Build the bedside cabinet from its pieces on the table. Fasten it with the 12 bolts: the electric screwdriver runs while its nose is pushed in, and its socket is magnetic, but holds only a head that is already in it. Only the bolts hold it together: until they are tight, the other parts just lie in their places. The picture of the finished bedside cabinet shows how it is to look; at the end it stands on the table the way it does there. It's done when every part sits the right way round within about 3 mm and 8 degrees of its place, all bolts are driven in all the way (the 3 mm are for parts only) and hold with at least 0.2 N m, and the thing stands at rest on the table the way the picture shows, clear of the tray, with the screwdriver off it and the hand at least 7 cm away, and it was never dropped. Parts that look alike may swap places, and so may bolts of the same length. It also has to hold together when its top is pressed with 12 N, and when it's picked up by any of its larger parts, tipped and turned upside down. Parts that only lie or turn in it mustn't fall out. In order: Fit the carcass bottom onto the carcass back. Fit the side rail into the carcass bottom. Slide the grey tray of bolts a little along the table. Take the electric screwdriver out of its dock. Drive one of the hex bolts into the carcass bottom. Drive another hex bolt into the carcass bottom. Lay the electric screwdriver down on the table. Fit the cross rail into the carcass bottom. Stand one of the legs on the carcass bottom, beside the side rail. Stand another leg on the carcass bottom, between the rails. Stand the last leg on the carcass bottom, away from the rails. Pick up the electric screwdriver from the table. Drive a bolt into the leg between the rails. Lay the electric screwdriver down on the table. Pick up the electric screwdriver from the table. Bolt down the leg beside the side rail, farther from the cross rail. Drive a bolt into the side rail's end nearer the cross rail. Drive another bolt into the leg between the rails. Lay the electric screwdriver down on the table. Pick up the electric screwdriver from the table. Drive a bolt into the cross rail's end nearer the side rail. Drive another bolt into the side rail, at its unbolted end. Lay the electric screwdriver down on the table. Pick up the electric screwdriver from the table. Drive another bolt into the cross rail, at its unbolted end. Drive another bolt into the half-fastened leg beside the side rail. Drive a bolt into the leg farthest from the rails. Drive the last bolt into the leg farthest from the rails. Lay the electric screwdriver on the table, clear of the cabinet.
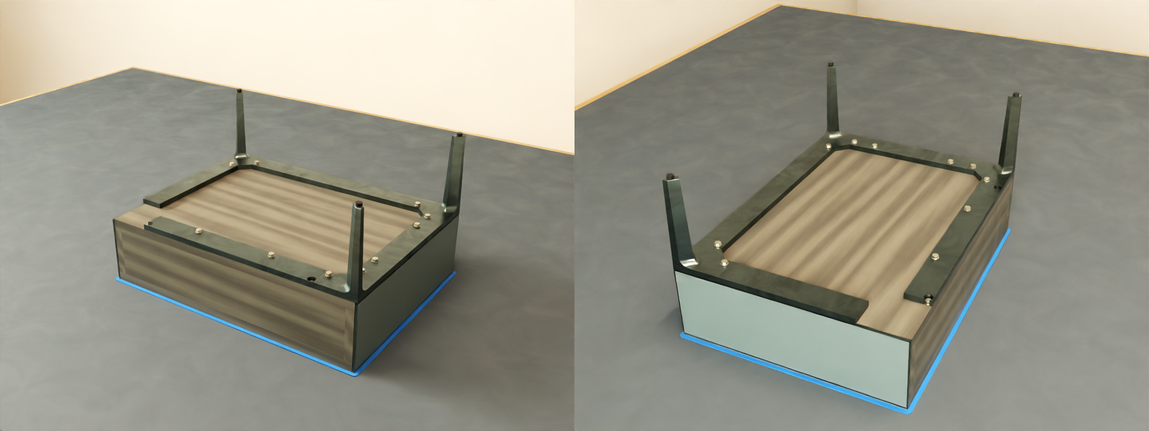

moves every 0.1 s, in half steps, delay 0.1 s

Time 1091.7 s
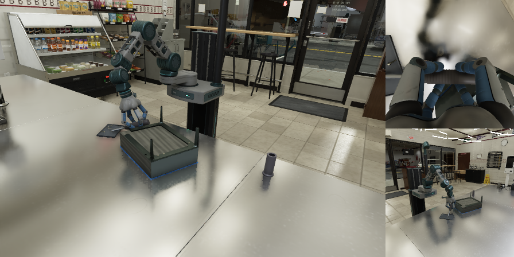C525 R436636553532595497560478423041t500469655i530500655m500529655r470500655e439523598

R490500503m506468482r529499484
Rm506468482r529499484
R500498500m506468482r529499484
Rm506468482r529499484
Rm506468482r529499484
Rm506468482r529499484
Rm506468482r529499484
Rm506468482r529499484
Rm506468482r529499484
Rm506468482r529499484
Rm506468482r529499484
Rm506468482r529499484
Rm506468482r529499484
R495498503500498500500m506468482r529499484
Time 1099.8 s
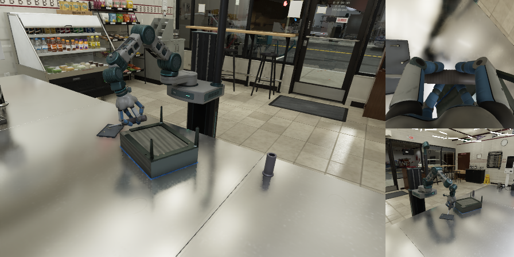C525 R434630554532593516565491425041t500469655i530500655m500529655r470500655e439527594

Rm506468482
Rm506468482
Rm506468482
Rm506468482
Rm506468482
Rm506468482
Rm506468482
Rm506468482
Rm506468482
Rm506468482
Rm506468482
Rm506468482
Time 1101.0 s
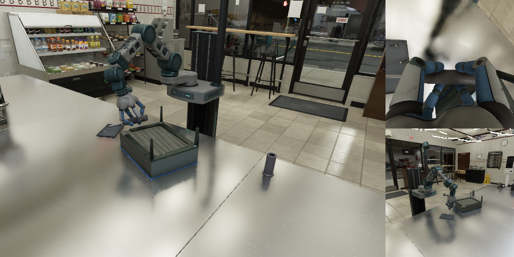C525 R434630553531594516565491425041t500469655i530500655m500529655r470500655e440527594

Rm506468482
Rm506468482
Rm506468482
Rm506468482
Rm506468482
Rm506468482
Rm506468482
Rm506468482
Rm506468482
Rm506468482
Rm506468482
Rm506468482
Rt501520491m506468482
Rt501520491m506468482
Rt501520491m506468482
Rt501520491m506468482
R501494497498502501500t501520491m506468482
R505486493496504502500t501520491m506468482
